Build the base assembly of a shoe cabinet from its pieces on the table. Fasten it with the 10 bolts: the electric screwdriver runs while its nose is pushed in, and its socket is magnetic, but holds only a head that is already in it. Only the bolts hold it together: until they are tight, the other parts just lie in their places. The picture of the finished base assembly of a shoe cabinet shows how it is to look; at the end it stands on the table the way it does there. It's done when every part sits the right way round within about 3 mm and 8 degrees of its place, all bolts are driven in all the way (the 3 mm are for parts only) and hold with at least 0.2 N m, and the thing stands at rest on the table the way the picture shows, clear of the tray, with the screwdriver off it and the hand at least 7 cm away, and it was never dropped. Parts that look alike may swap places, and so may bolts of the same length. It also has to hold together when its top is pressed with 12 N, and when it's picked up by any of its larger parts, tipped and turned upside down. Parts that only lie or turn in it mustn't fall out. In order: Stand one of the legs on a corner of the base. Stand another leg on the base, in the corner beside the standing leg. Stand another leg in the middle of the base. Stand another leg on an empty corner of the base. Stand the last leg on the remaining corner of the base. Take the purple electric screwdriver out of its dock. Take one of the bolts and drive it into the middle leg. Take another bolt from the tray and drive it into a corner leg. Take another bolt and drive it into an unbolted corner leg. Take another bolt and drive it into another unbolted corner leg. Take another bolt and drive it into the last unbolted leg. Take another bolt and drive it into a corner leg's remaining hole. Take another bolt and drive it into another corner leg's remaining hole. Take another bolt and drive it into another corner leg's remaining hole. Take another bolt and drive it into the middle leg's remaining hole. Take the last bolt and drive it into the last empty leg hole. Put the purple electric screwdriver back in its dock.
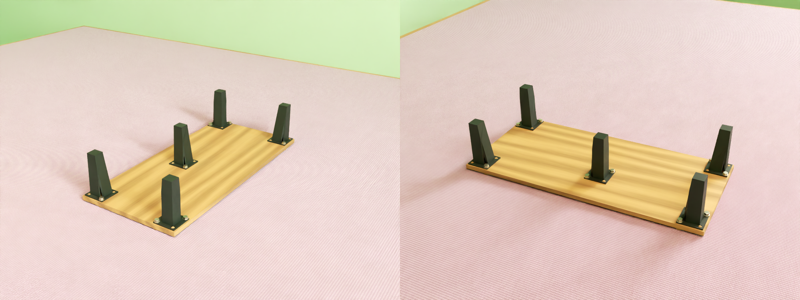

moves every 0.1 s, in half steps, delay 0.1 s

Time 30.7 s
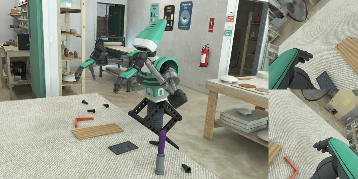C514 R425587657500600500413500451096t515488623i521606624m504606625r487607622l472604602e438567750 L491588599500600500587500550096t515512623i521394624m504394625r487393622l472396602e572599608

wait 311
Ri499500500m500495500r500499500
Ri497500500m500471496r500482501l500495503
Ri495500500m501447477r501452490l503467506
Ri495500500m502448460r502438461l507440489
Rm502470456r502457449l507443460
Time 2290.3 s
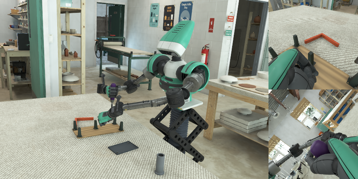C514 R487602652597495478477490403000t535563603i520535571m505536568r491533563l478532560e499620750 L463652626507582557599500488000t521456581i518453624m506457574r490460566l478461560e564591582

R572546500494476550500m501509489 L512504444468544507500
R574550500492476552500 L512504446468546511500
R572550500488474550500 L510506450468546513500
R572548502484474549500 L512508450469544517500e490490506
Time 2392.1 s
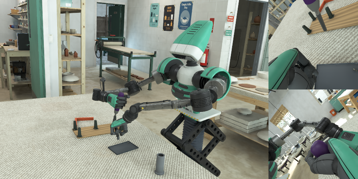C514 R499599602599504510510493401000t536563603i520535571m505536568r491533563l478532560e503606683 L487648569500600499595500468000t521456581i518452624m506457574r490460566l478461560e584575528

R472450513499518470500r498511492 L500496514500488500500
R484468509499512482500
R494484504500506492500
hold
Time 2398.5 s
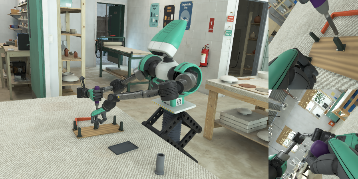C514 R462601634599488500499492400000t535563603i520535571m505536568r491533563l478532559e474613717 L454647601500600499596500473000t521456581i518452624m506457574r490460566l478461560e550575558

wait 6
Rl499510490
hold
hold
hold
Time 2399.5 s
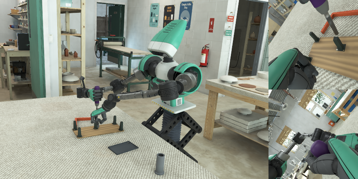C514 R462601634599488500499492400000t535563603i520535571m505536568r491533563l478532560e474613717 L454647602500600499596500473000t521456581i518452624m506457574r490460566l478461560e550575558

hold
hold
hold
Ri502510483
Rl500510489
Rm501510490
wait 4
Rm501509489
hold
hold
hold
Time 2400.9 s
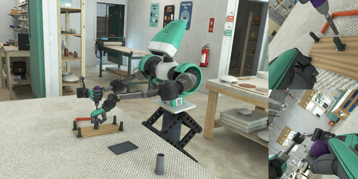C514 R462601634599488500499492400000t535563603i520535571m505536568r491533563l478532559e474613717 L454647602500600499596500473000t521456581i518452624m506457574r490460566l478461560e550575558

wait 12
Rl501511489
hold
hold
hold
hold
Rl499510489
hold
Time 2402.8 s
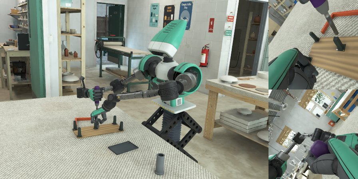C514 R462601634599488500499492400000t535563603i520535571m505536568r491533563l478532560e474613717 L454647601500600499596500473000t521456581i518452624m506457574r490460566l478461560e550575558

hold
hold
hold
hold
Rm501509488
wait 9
R500500502m502509489
R500508510
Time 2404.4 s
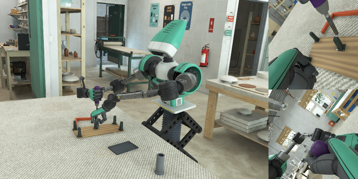C514 R462601634599488500499492400000t536563603i520535571m505536568r491533563l478532560e474613717 L454647602500600499596500473000t521456581i518452624m506457574r490460566l478461560e550575558

R501518516
R502534514
R500546506m501509489
R500550500500500500500
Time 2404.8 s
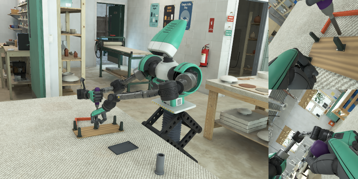C514 R462607636599488500499492400000t536563603i520535571m506536568r491533563l478532559e475615718 L454647602500600499596500473000t521456581i518452624m506457574r490460566l478461560e550575558

R500548500
R500538500
R500524500
R502510500
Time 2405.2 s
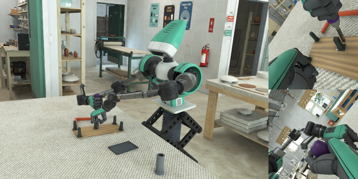C514 R462616636599487500499492400000t536563603i520535571m506536568r491533563l478532559e476616715 L454647601500600499596500473000t521456581i518452624m506457574r490460566l478461560e550575558

R502502500
hold
Ri501510484
hold
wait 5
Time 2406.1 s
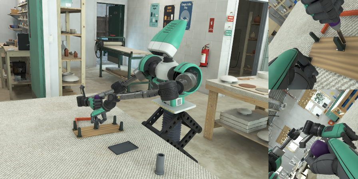C514 R462617636599488500499492400000t535563603i520535571m506536568r491533563l478532560e476616715 L454647601500600499596500473000t521456581i518452624m506457574r490460566l478461560e550575558

hold
hold
hold
hold
Ri502510483
hold
hold
hold
hold
Rl500510490
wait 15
Rm501510490
hold
hold
hold
hold
R500502500
R502504498
R502504496
R502504496m501509489
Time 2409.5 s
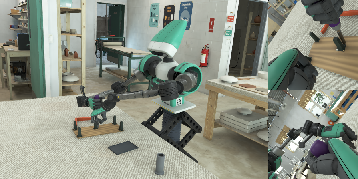C514 R462618636599488500499492400000t535563603i520535571m506536568r491533563l478532560e476616715 L454647602500600499596500473000t521456581i518452624m506457574r490460566l478461560e550575558

hold
hold
R504498502l499510489
hold
